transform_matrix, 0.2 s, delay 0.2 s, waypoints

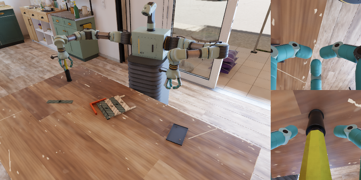R 367 -668 138, 1 1 -100, -86 -51 -1, 65, tips 0 -41 146, 35 20 146, -35 20 146. L 369 294 174, 0 0 -100, -88 -47 0, 15, tips 0 15 132, 13 -8 133, -14 -8 133. Base. Camera 1374 533 844, -74 -38 -56, -44 90 -3
right matrix: 0.507 -0.862 0.014 0.367 -0.862 -0.507 0.006 -0.668 0.002 -0.015 -1.000 0.138; gripper: 0.065; thumb: 0.000 -0.041 0.146; index: 0.035 0.020 0.146; middle: -0.035 0.020 0.146
left matrix: 0.468 -0.884 0.004 0.369 -0.884 -0.468 -0.003 0.294 0.005 -0.002 -1.000 0.174; gripper: 0.015; thumb: 0.000 0.015 0.132; index: 0.013 -0.008 0.133; middle: -0.014 -0.008 0.133
base: 0.000 0.000 0.000

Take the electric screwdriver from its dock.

right matrix: 0.508 -0.861 0.014 0.368 -0.861 -0.508 0.005 -0.668 0.003 -0.015 -1.000 0.137; thumb: 0.000 -0.042 0.146; index: 0.035 0.021 0.146
left matrix: 0.468 -0.884 0.004 0.368 -0.884 -0.468 -0.004 0.295 0.005 -0.002 -1.000 0.174
